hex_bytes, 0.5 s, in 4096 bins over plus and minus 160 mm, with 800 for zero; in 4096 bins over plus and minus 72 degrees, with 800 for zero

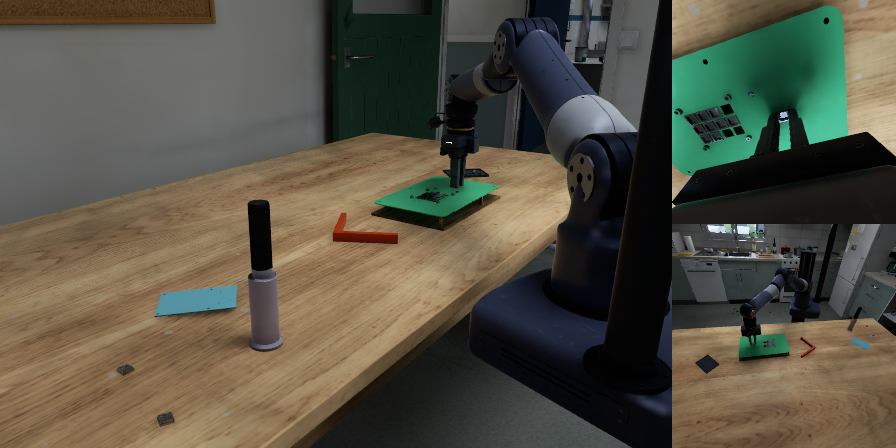R 297 368 1381, 0 100 -1, 59 0 81, 16. Base. Camera 417, 0 33 95, 100 1 0

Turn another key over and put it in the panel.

7FF7727307F8806A45E0F800800800
